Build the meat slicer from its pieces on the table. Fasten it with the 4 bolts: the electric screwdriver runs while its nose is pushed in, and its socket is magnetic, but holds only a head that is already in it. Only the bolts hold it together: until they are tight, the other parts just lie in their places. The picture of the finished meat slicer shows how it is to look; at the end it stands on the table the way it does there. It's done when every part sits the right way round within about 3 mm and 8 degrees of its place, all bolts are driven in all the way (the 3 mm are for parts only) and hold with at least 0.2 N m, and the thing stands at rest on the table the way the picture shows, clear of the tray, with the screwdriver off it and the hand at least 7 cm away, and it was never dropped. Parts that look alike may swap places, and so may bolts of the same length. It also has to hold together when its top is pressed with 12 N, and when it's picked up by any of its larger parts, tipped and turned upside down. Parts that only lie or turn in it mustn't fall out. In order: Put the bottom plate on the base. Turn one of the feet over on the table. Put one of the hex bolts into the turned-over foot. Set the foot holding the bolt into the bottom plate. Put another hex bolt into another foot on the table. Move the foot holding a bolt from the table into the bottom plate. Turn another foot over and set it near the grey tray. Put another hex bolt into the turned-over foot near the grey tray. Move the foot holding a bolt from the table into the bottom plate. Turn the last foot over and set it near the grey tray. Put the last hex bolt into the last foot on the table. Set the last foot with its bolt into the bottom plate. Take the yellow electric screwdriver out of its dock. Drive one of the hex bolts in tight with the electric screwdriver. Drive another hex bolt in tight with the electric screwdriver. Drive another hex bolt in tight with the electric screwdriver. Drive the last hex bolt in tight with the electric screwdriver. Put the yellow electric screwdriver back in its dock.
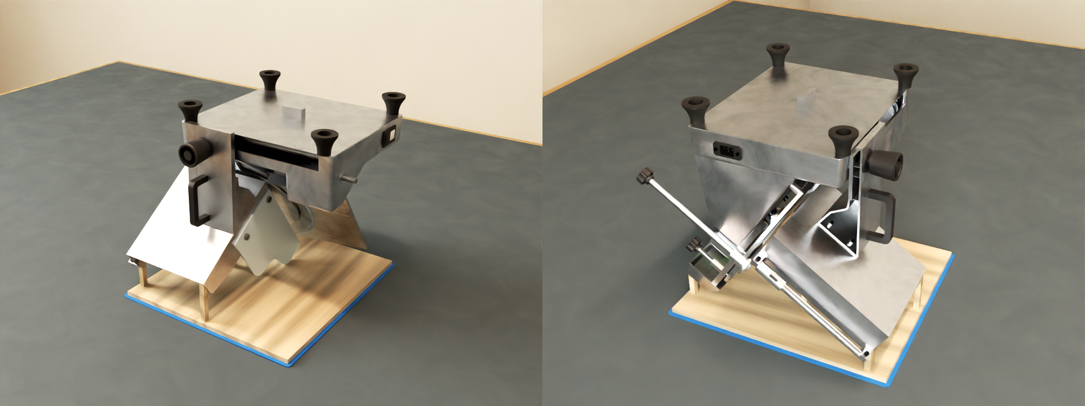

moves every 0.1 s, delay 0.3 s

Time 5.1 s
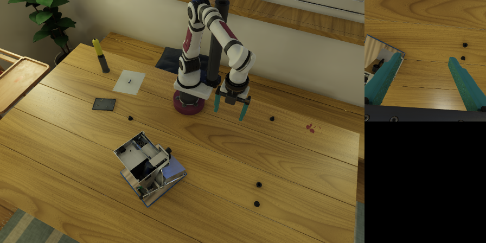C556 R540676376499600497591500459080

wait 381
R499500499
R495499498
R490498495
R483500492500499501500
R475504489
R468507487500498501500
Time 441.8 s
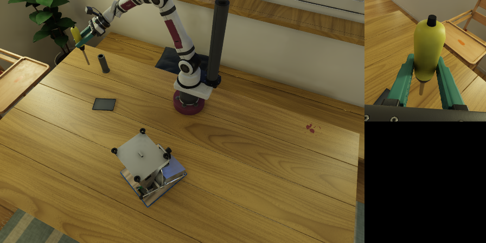C556 R370687488421550464458499591033

R511492449500485500500
R513492449500485500500
R515492450499486501500
R518492451499486501500
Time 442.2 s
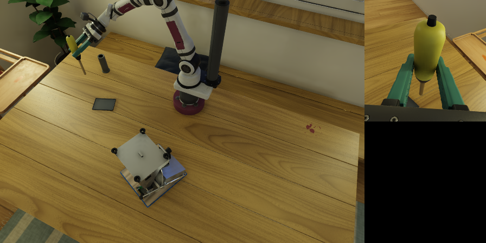C556 R372683468428550451443499582033

R520492452499485500500
R522493454499485500500
R524493455500485500500
R527493455500485500500
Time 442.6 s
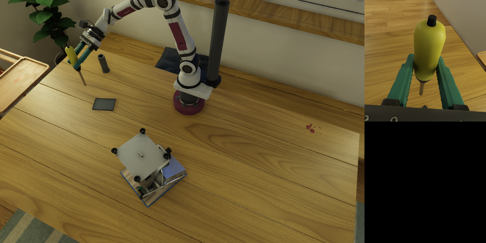C556 R379679443441549436426498567033

R529493457499485500500
R531493458499484500500
R533494459499484499500
R536495461500485499500
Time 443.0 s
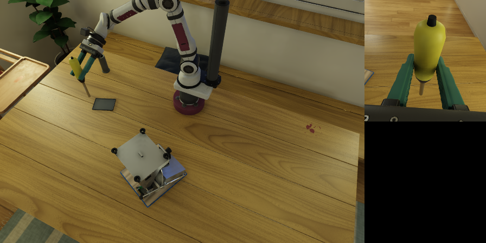C556 R390676423456550425413498549033

R538495463500485500500
R541495465499484500500
R543495468499484499500
R543496470500484499500
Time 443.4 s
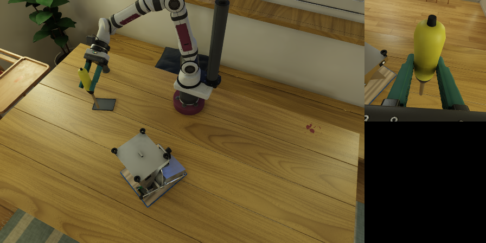C556 R405674405474550417404498529033

R544497472500483499500
R547497475500483499500
R547498478500484499500
R544500482500485499500
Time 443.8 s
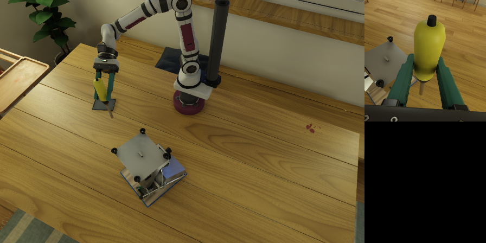C556 R423672391494550414400499506033

R540502486500486499500
R533503490500489499500
R526504493500491499500
R518505495500494499500
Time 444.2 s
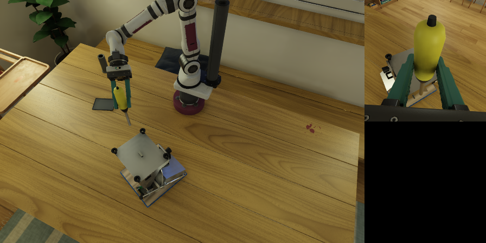C556 R442672381514551415401500484033

R510506497499496499500
R504503499499498500500
R501500500
hold
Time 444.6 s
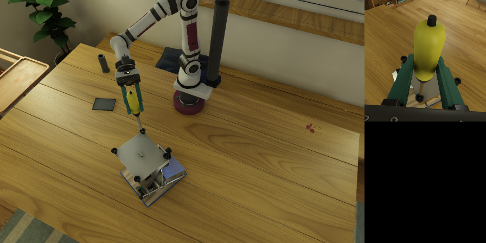C556 R452674378523551417404501473033

hold
R500500500
hold
hold
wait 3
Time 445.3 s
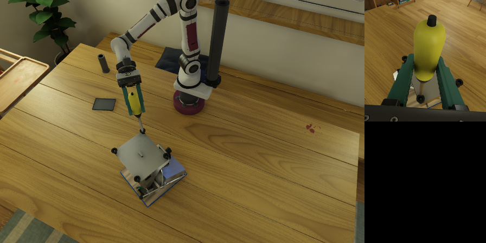C556 R453675378524551417404500472033

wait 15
R500500501
R500502502
R499504503
R499504503
R499504503
R499504502
R499504502
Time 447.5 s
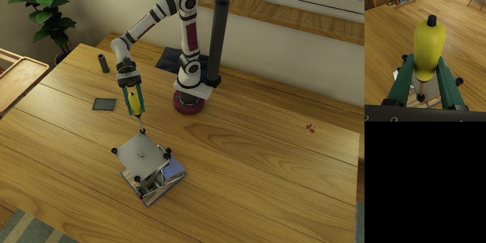C556 R453676378524551417404500472033

R499503502
hold
R500500501
hold
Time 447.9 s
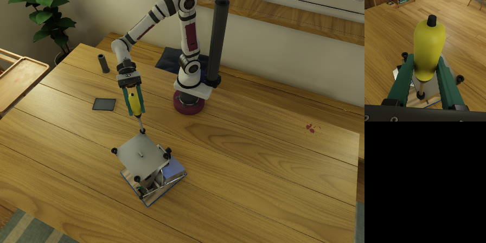C556 R452678379524551417404500472033

R500500500
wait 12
R500501500
R500503500
R500503500
R500503500
